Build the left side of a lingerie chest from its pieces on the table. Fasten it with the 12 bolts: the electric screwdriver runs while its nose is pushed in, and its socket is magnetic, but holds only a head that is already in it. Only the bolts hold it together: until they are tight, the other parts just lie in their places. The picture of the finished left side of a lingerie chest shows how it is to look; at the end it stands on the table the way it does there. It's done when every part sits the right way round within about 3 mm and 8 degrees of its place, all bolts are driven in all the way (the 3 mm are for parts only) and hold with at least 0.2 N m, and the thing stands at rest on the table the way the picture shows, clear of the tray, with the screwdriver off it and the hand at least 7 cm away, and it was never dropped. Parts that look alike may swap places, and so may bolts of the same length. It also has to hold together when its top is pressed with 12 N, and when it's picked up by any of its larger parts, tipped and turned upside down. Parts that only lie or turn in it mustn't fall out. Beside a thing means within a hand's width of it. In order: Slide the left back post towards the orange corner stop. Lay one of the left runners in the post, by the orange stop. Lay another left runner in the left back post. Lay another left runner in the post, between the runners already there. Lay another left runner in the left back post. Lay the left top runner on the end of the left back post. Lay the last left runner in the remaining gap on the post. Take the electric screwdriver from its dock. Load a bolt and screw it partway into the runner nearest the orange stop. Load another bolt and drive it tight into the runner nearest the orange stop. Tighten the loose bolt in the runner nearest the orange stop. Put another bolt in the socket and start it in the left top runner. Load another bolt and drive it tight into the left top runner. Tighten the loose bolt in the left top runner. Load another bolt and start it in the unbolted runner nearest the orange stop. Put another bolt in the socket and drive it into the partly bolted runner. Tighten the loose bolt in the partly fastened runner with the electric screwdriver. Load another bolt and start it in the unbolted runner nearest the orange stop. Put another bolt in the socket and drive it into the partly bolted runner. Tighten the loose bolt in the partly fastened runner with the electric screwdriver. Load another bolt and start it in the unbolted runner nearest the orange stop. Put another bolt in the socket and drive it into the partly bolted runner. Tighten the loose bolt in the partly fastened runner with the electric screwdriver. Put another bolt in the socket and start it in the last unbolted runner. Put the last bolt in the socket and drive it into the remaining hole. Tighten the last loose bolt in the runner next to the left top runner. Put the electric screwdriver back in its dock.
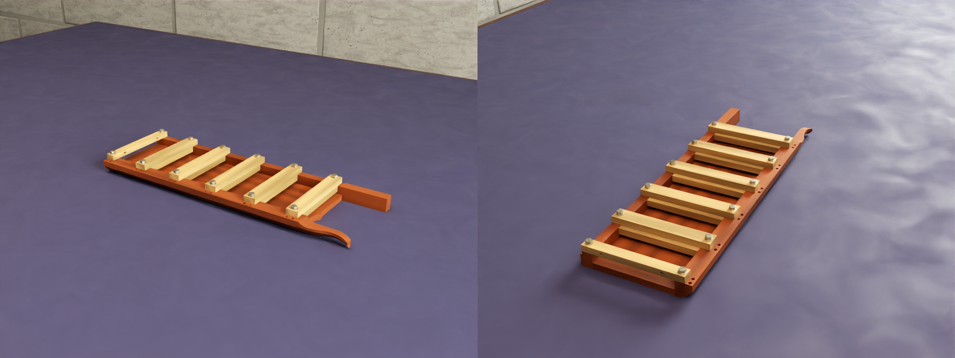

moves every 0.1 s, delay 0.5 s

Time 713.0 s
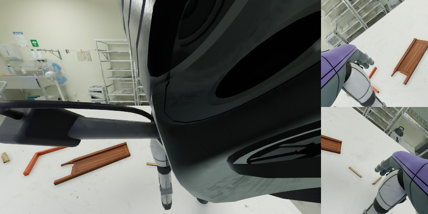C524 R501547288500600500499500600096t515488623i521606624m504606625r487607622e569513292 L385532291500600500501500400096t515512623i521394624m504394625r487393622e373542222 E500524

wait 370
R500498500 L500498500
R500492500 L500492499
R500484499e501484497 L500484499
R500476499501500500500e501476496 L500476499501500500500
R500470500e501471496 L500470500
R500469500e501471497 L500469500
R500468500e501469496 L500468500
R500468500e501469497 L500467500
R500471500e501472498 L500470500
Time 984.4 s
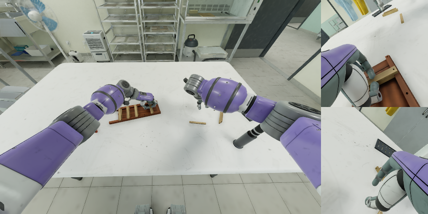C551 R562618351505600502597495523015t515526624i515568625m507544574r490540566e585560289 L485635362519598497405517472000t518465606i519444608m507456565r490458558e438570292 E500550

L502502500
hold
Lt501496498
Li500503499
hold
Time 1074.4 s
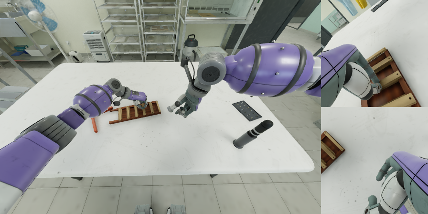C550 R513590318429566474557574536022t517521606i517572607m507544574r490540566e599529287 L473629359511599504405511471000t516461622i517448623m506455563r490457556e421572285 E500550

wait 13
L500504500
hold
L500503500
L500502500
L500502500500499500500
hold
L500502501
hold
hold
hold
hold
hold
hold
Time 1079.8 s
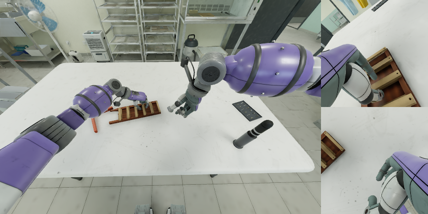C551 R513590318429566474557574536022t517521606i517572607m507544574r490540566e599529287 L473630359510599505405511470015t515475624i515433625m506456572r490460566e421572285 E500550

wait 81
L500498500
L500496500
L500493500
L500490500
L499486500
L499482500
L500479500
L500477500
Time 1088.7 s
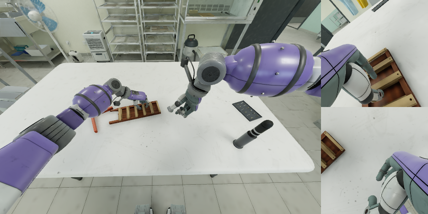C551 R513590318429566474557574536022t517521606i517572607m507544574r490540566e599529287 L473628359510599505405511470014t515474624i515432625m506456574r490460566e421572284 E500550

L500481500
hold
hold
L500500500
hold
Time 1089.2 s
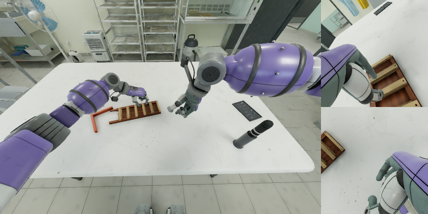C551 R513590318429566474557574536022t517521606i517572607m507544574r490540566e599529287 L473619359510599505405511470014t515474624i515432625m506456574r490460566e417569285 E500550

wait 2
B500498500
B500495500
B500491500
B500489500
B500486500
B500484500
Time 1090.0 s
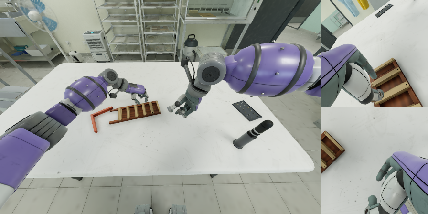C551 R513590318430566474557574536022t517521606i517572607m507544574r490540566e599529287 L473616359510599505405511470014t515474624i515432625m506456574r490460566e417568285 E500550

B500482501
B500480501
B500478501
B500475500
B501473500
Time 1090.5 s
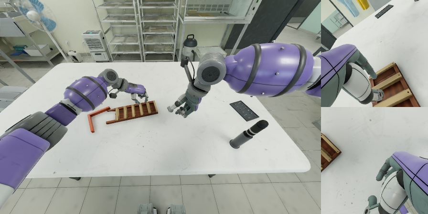C550 R518592319430566474557574536022t517521606i517572607m507544574r490540566e605531289 L479618361510599505405511470014t515474624i515432625m506456574r490460566e423570287 E500550

B501470500
B500469501
B500467501
B500466501
B500464500
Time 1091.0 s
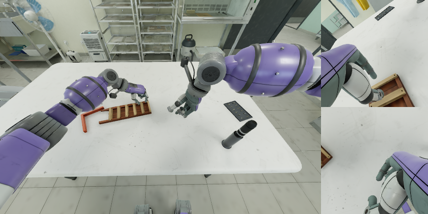C550 R515590317430566474557574536022t517521606i517572607m507544574r490540566e602530286 L476617358511599505405511470014t515474624i515432625m506456574r490460566e420569284 E500550

B500463500
B500461501
B501460501
B501459501
B500459500
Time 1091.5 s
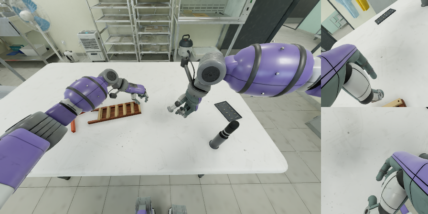C550 R518593316429566475557574536022t517521606i517572607m507544574r490540566e604533285 L478619358510599505405511471014t515474624i515432625m506456574r490460566e422571284 E500550

B500459501
B500458501
B500458501
B500458500
B501457501
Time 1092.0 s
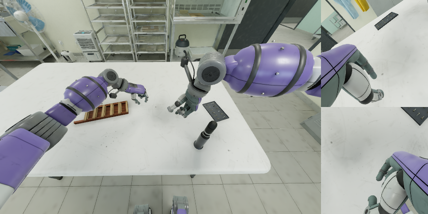C550 R517591317429566474557574536022t517521606i517572607m507544574r490540566e603530286 L477617358510599504405511470014t515474624i515432625m506456574r490460566e421569284 E500550

B501458501
B500459501
B500460500
B500460501
B500461501
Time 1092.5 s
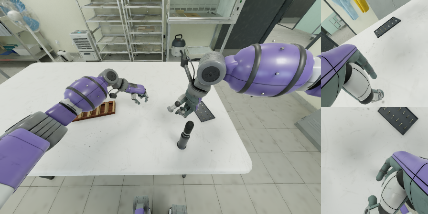C550 R516589316429566474557574536022t517521606i517572607m507544574r490540566e602529286 L477616358510599505405511470014t515474624i515432625m506456574r490460566e420568284 E500550

B500462501
B501463500
B501464500
B500466501
B500468501
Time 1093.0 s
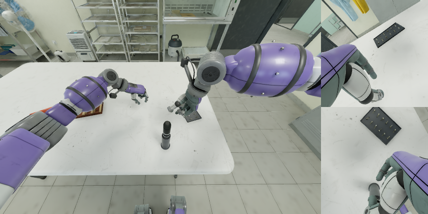C550 R519590315430566474556574536022t517521606i517572607m507544574r490540566e605530285 L479617357510599505405511470014t515474624i515432625m506456574r490460566e423568282 E500550

B500471501
B500472500
B500474500
B500476500
B500478501
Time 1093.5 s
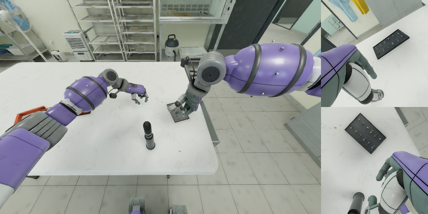C550 R516590312430566474556574536022t517521606i517572607m507544574r490540566e602529282 L476616354510599505405511470014t515474624i515432625m506456574r490460566e420568279 E500550

B500481501
B500483500
B500486500
B500488500
B500491500
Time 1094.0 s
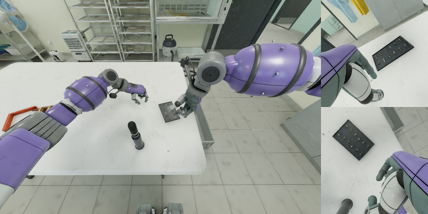C550 R515592319429566474556574536022t517521606i517572607m507544574r490540566e601531289 L475618361510599505405511470014t515474624i515432625m506456574r490460566e419570286 E500550

B500494500
B500496500
hold
hold
hold
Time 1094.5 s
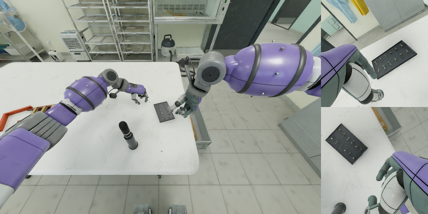C550 R512591315429566475557574536022t517521606i517572607m507544574r490540566e598531284 L473618357510599505405511471014t515474624i515432625m506456574r490460566e416570283 E500550

hold
hold
hold
hold
hold
hold
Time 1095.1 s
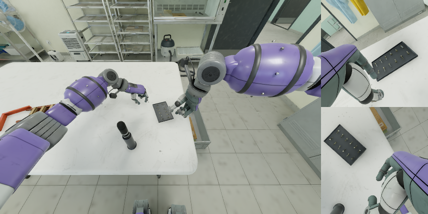C550 R512590316429566475557574536022t517521606i517572607m507544574r490540566e598529285 L472616358510599505405511471014t515474624i515432625m506456574r490460566e416568284 E500550

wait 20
Lt500503501i500496501m500501503
Lt500513502i501485502m499499517
Lt500526501i504474501m498480540
Lt501532498i506472499m499448546
Lt501527497i506477497m501445534
Li505487498
Li503493499m501479501
hold
hold
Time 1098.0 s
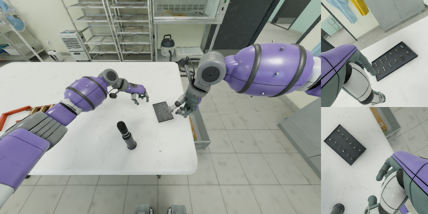C550 R512590316429566475557574536022t517521606i517572607m507544574r490540566e598529285 L472616358510599505405511471045t515491626i517413627m505449603r490460566e416568284 E500550

hold
hold
hold
hold
hold
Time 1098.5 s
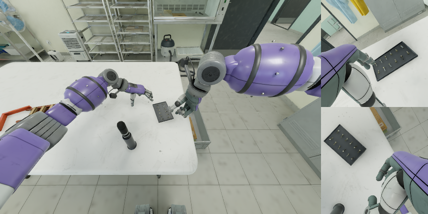C550 R512590316429566475557574536022t517521606i517572607m507544574r490540566e598529285 L472616358510599505405511471096t515513623i523395625m506394626r490460566e416568284 E500550

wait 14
Lt500495502i500501501m500501500
L499495494t500488502i500507501m500507500
L497488486500501501500t500484502i500512501m500512500
L495480477t500488500i501512500m500511500
L495474470499502501500i501510500m500511500
L495470465499502501500i500510500m500512500
L494469463499502501500t499499498i500510500m500512500
L495469462499502501500t499493500i500503500m500505500
L496468461498503502500t500495500i500503500m500505500
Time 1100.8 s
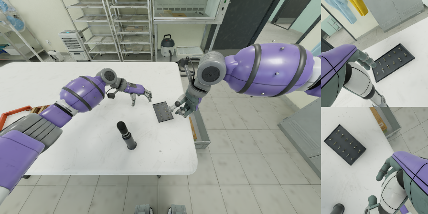C550 R512590316429566475557574535022t517521606i517572607m507544574r490540566e598529285 L471611353509599505405510472077t515498626i523407626m506404626r490460566e410567281 E500550

L496466461498503502500t500495500
L495465461498503502500t500497500e479480486
L494464461499503502500t500499500
L493464462499503502500t500495500i500503499m500503499r500500499
L492467463498503502500t500490499i500506499m500505499r500500497
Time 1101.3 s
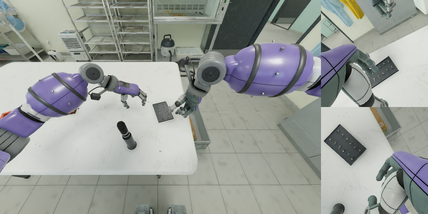C550 R512590316429566475557574535022t517521606i517572607m507544574r490540566e598529285 L468596334507600504403507475059t515491625i524417626m506417626r490460566e397562272 E500550

L492470463498503502500t500498500i500499500m500499500r500500499
L494480465498503502500i500498500r500500501
L495493467498504502500
L497507477498503502500
L498516489
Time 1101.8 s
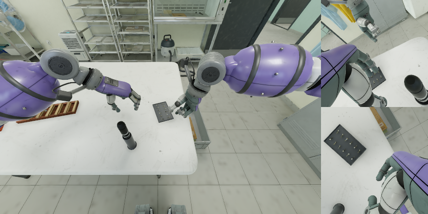C550 R512590316429566475557574535022t517521606i517572607m507544574r490540566e598529285 L465578314503600502402503480048t515485624i524422625m506422625r490460565e387552264 E500550

L500514497
L500507500
hold
hold
hold
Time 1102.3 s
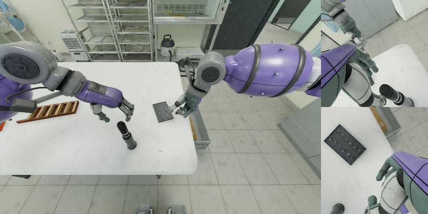C550 R512590316429566475557574535022t517521606i517572607m507544574r490540566e598529285 L463576300499600500401499484051t515486624i524420625m506419625r490460566e382548257 E500550

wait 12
L500502501
L500509503500501500500
L500517505
L500524504
L500527501
L501528500
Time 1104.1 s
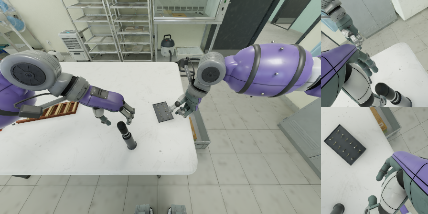C550 R512590316429566475557574536022t517521606i517572607m507544574r490540566e598529285 L463578300499600500401499484051t515486624i524420625m506419625r490460566e382549257 E500550

L501526500
L501521500
L500514500
L500506500
L500502500
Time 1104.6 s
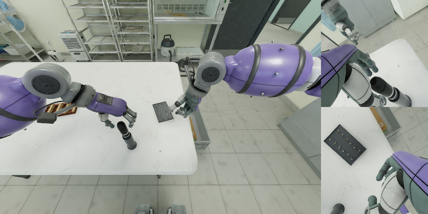C550 R512590316429566475557574536022t517521606i517572607m507544574r490540566e598529285 L463589302499600500401499485051t515486624i524420625m506419625r490460566e382553255 E500550

hold
Lt500496500i500504500m500504500
Lt500495500i500505500m500505500
Lt500495500m500505500
Lt500495500i500504500m500505500
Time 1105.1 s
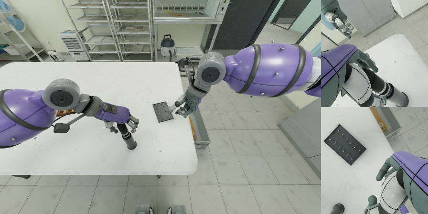C550 R512590316429566475557574536022t517521606i517572607m507544574r490540566e598529285 L463596302499600500401499485051t515486624i524420625m506419625r490460566e383555254 E500550

Lt500496500i500504500m500505500
Lt500496500i500504500m500505500
Lt500496500i500504500m500505500
Lt500496500i500504500m500505500
Lt500495500i500504500m500505500
Lt500500499i500504500m500505500
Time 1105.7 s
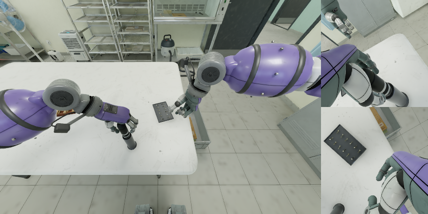C550 R512590316429566475557574536022t517521606i517572607m507544574r490540566e598529285 L463596302499600500401499485041t515481625i524425625m506425625r490460566e383555254 E500550

Lt500501500i500504500m500505500
Li500504500m500505500
Li500504500m500505500
Li500504500m501500500
Li500502500
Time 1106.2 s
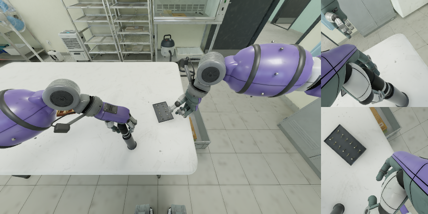C550 R512590316429566475557574536022t517521606i517572607m507544574r490540566e598529285 L463596302499600500401499485028t515476625i524432625m506434625r490460566e383555254 E500550

Lt500490498m500504498r500500499
Lt501482496i499505498m499509497r500500497
Lt502476493i498510496m499512495
Lt502478494r500500497
Lt502478494i498511497m500512495r500500497
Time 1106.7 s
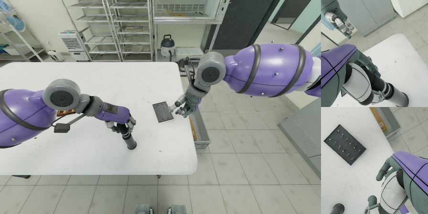C550 R512590316429566475557574536022t517521606i517572607m507544574r490540566e598529285 L463596302499600500401499485026t515478625i524437625m506438626r490460566e383555254 E500550

hold
Lr500500497
Lr500500497
hold
Lr500499497
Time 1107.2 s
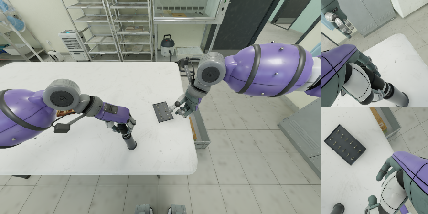C550 R512590316429566475557574536022t517521606i517572607m507544574r490540566e598529285 L463596302499600500401499485022t515475624i524437625m506438625r490460563e383555254 E500550

hold
hold
Lr500499499
Lr500498499
hold
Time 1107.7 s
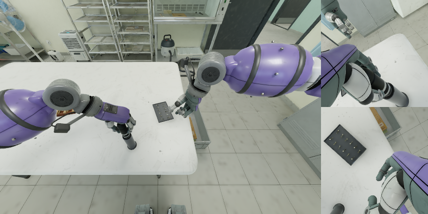C550 R512590316429566475557574536022t517521606i517572607m507544574r490540566e598529285 L463596302499600500401499485022t515475624i523437625m507439625r490460558e383555254 E500550

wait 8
L500499500
L500497500
L500493500
L500487501
L501482500e498492505
L501476500
L501471499
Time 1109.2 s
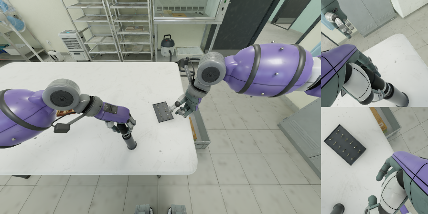C550 R512590316429566475557574535022t517521606i517572607m507544574r490540566e598529285 L463596302499600500401499485022t515475624i523437625m507439625r490457556e383555254 E500550

L501464500
L500462500
L499462502
L499464502
L499467501
